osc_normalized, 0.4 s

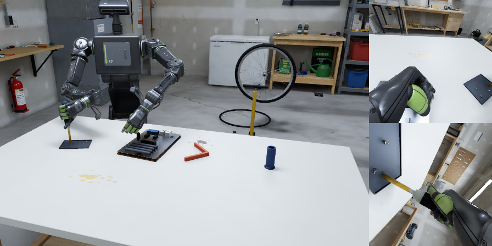R 570 -248 911, -2 -96 -26, 100 -1 -5, 0, tips 65 96 78, 21 30 71, 5 29 61, -11 28 56, -27 37 70. L 638 96 858, -17 -62 -77, -98 15 10, 0, tips 21 -44 80, 17 -47 124, 6 -44 74, -10 -40 66, -22 -38 60. Base. Camera 2139 339 1476, -93 4 -36, 4 100 0

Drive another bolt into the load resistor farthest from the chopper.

[0.149, 0.202, 0.000, -0.002, -0.010, 0.185, 0.99, 0.000, 0.000, 0.000, 0.000, 0.000, 0.000, 0.000, 0.000, 0.000, 0.000, 0.000, 0.000, 0.000, 0.000, 0.000, 0.000, 0.000, 0.000, 0.000, 0.000, 0.000, 1.00, 0.000, 0.000, 0.000, 0.000, 0.000, 0.000, 0.000, 0.000, 0.000, 0.000, 0.000, 0.000, 0.000, 0.000, 0.000, 0.000, 0.000, 0.000]
